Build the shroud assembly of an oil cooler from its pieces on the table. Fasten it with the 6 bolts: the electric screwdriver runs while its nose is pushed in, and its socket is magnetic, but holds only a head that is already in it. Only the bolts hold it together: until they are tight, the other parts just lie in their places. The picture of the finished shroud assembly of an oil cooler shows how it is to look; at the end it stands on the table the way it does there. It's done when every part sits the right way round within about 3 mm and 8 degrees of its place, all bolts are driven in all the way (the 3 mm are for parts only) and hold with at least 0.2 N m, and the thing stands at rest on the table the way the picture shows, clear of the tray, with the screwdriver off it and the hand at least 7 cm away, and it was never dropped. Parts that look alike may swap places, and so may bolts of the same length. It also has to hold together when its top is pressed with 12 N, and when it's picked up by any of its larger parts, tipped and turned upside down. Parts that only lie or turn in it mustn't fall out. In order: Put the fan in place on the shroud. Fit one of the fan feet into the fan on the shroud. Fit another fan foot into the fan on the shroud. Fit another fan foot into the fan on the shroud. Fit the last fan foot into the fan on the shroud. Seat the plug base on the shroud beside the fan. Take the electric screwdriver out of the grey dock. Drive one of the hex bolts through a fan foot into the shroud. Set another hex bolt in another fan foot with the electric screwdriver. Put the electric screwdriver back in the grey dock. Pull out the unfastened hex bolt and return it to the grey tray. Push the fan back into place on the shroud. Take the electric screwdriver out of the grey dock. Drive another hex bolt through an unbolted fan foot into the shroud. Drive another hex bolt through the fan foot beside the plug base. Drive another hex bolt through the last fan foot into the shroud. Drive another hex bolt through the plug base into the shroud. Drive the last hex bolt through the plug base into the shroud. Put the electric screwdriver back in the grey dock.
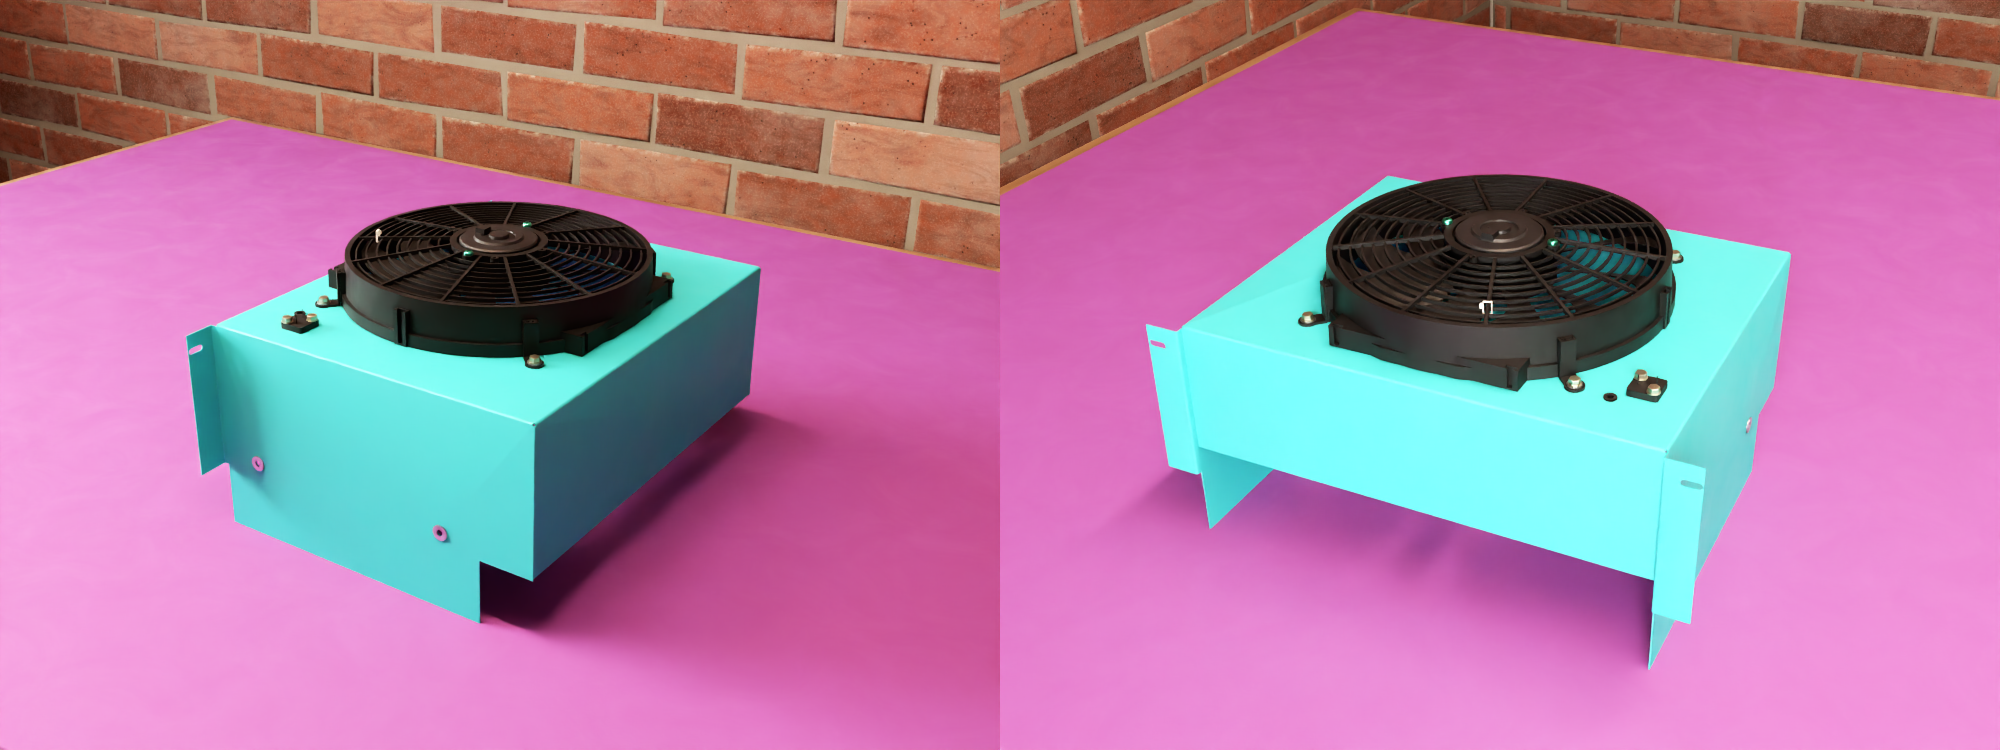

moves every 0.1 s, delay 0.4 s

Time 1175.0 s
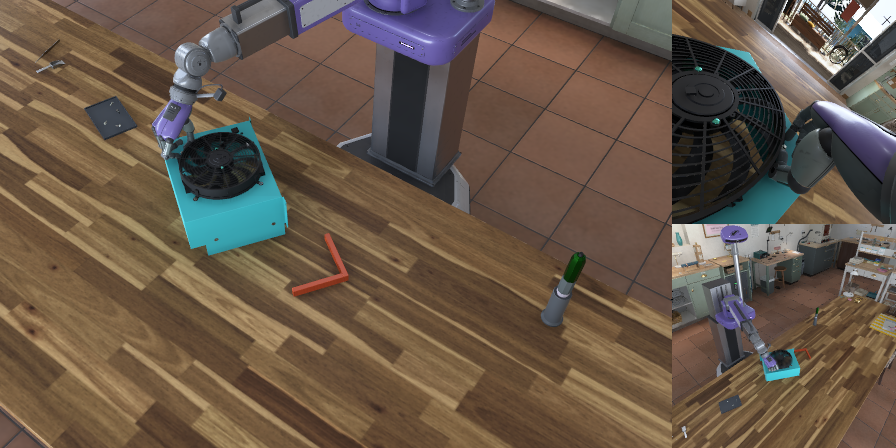C550 R404802554505600495440499420004t518531604i518564605m506537587r491531578l482532570e436749596

hold
R500501501
hold
hold
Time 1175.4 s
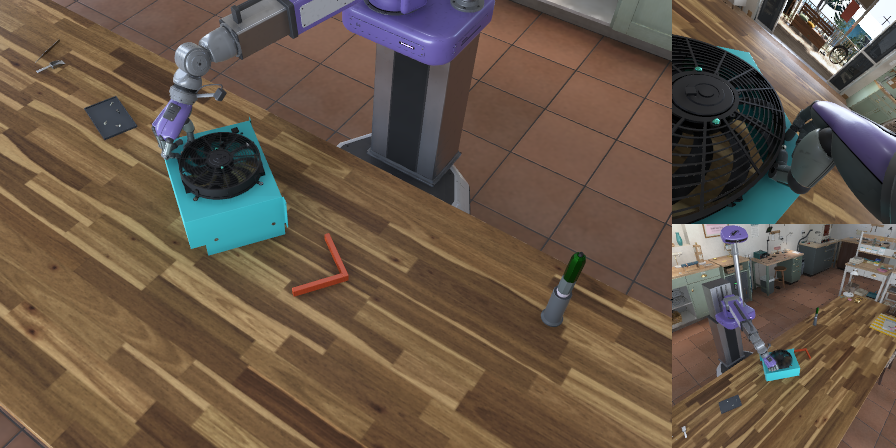C550 R404802554505600495440499420004t518532604i518564605m506537587r491531578l482532570e436749596

Ri499502501
hold
hold
hold
hold
